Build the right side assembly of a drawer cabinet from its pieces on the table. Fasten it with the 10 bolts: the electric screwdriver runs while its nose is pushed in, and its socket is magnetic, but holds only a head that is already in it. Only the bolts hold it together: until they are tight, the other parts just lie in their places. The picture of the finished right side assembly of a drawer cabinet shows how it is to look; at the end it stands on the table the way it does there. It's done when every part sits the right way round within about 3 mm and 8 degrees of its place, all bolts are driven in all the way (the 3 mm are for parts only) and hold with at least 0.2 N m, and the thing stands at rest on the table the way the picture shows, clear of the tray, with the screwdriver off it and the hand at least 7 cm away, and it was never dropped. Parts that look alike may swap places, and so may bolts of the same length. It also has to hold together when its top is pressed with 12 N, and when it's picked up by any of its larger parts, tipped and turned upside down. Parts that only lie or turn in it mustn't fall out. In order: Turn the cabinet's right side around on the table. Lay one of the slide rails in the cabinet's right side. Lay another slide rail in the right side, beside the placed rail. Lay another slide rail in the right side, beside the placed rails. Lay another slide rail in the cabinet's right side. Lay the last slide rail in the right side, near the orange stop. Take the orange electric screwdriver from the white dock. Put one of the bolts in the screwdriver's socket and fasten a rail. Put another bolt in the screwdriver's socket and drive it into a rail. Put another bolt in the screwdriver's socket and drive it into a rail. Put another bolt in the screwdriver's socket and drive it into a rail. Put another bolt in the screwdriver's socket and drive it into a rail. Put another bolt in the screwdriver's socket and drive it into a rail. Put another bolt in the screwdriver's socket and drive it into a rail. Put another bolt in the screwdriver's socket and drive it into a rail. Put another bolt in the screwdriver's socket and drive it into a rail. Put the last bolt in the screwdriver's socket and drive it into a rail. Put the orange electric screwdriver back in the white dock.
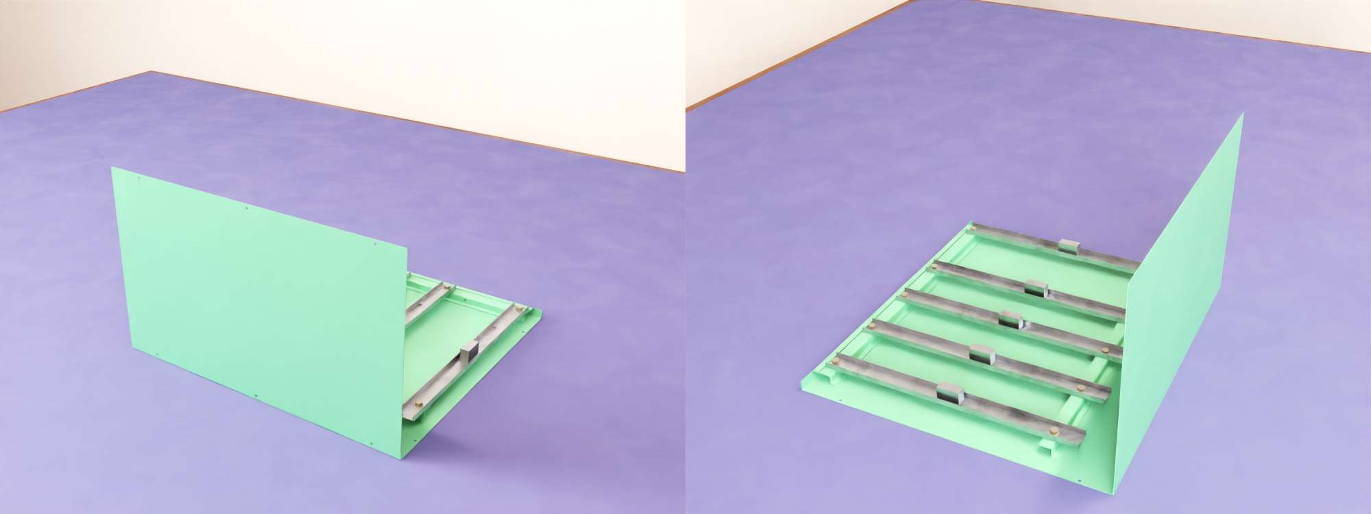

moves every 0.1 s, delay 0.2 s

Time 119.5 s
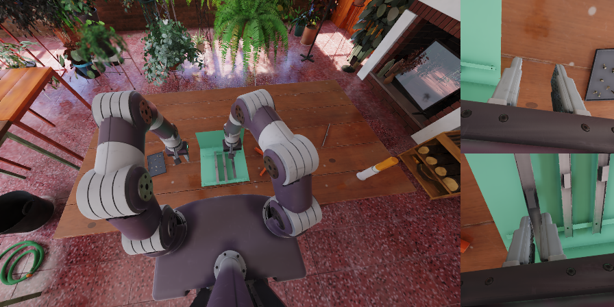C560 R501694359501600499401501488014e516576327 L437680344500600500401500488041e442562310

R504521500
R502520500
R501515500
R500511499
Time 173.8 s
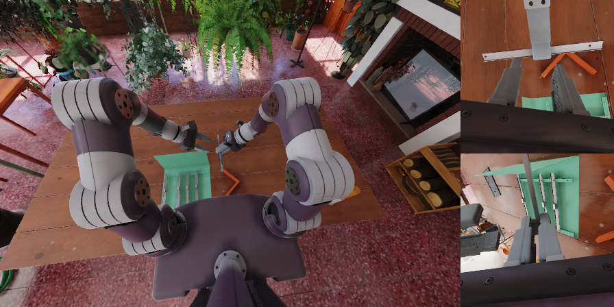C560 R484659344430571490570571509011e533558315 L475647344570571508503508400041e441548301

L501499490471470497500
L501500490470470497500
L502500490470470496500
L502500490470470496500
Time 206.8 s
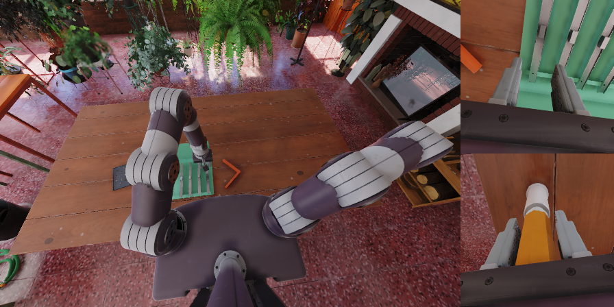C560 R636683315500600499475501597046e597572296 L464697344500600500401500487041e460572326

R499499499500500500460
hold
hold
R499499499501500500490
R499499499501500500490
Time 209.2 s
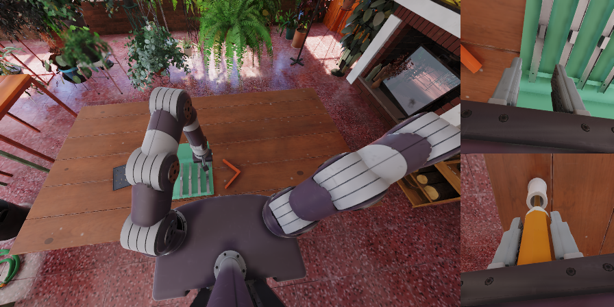C560 R636666315501600499475501597035e591561293 L464697344500600500401500487041e460572326

R499477499
R500487499
R500494499
R499497499
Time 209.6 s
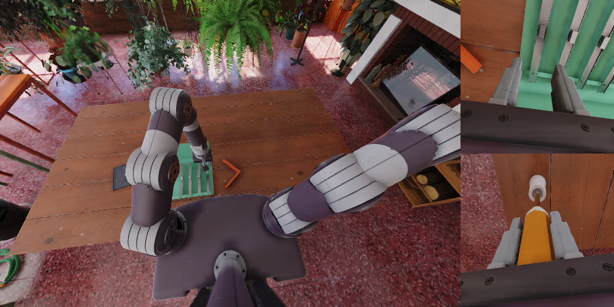C560 R636656315500600499475501597035e587556291 L464697344500600500401500487041e460572326

hold
hold
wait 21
R494497501
R482495508
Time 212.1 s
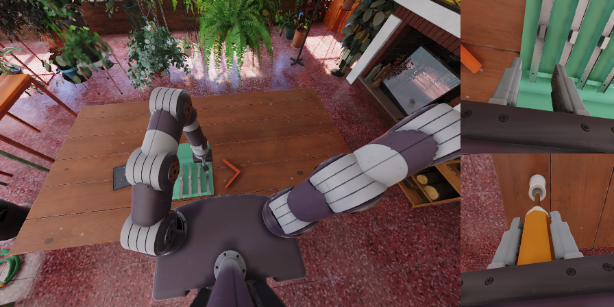C560 R636656315500600499475501597035e587556291 L464697344500600500401500487041e460572326

R468494514500498501500
R457494519500494502500
R450495521500491503500
R447496521500488505500
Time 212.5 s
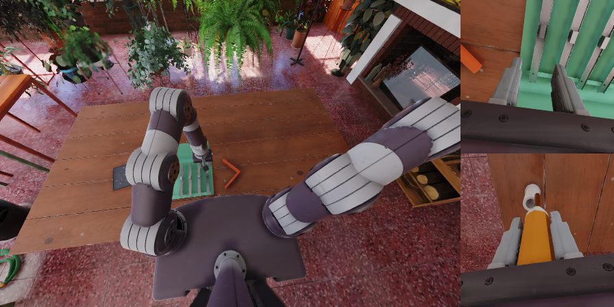C560 R622655322499600499470501595035e580552293 L464697344500600500401500487041e460572326

R447497521501487506500
R447499522501485507500
R448499525501484508500
R450499529501482510500
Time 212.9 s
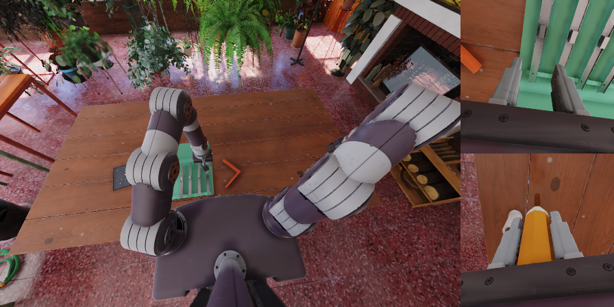C560 R600655332492600498451498587035e571549296 L464697344500600500401500487041e461572326

R452499531502482511500
R452500529503482511500
R450500526504482512500
R447499522504482512500
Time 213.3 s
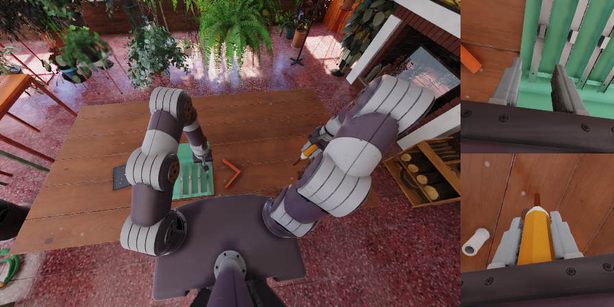C560 R582655343480598496434489574035e566550303 L464697343500600500401500487041e461572325

R445498518505482512500
R442499514505483513500
R441499510506483513500
R441498506507483513500
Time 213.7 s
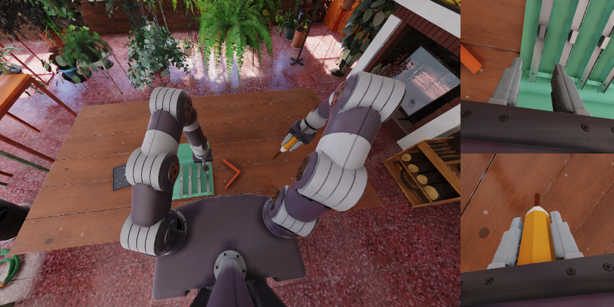C560 R560656351465593494420473554035e561552309 L464697343500600500401500487041e461572325

R442497503507484513500
R442498500508484512500
R443499498509484512500
R443499493509485511500
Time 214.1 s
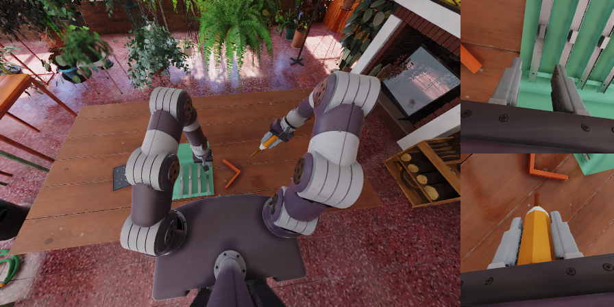C560 R532656353449586493416453527035e553554312 L464697343500600500401500487041e461572325

R444498489509485511500
R445498486510485510500
R451498485509487508500
R462497485508490506500
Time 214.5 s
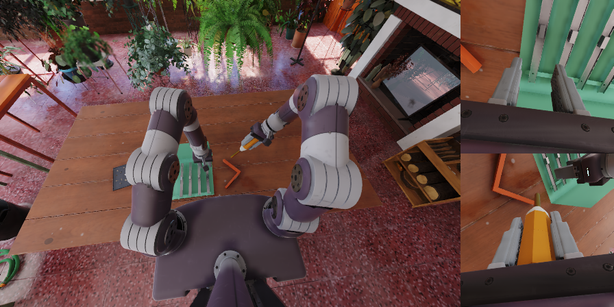C560 R509657348439579492420439502035e545555312 L464697343500600500401500487041e461572325

R475497487506493504500
R489498493503496503500
hold
hold
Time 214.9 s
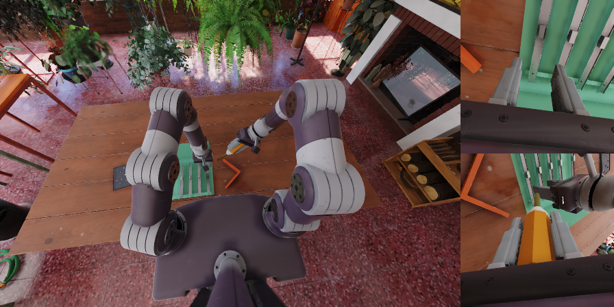C560 R500656345436577492424436491035e540555310 L464697343500600500401500487041e461572326

R500498499
hold
B499505500
B496513500
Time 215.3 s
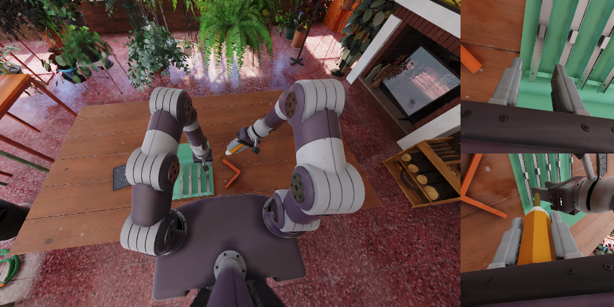C560 R500656345436576491424435491035e540555310 L464697343500600500401500487041e461572325

B494523500
B491532500
B489541500
B487548501
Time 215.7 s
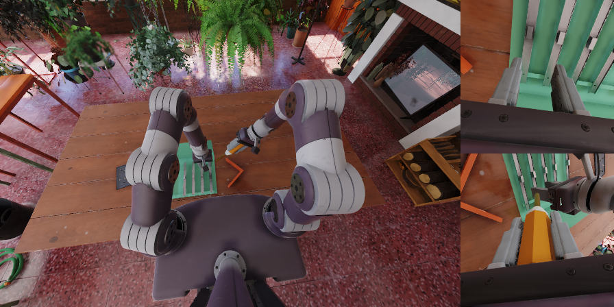C560 R499656344436576491424435491035e539555309 L463697343500600500401500487041e459572325

B486554501
B484560500
B483564500
B482567500
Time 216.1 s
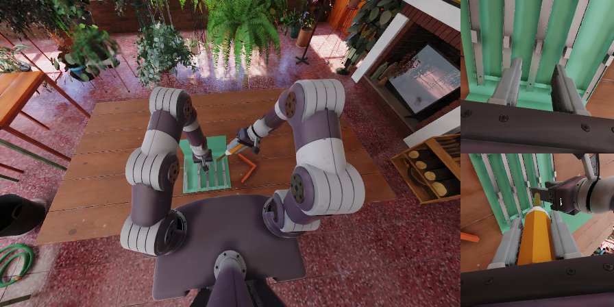C560 R500656345436576491424435491035e539555309 L464697343500600500401500487041e460572325

B482568501
B482568501
B483566501
B484563500
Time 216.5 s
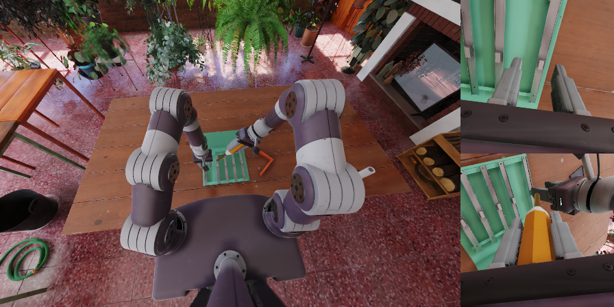C560 R500656345436576491424436491035e540555310 L464697343500600500401500487041e461572326

B485558500
B486553500
B487546500
B489538500
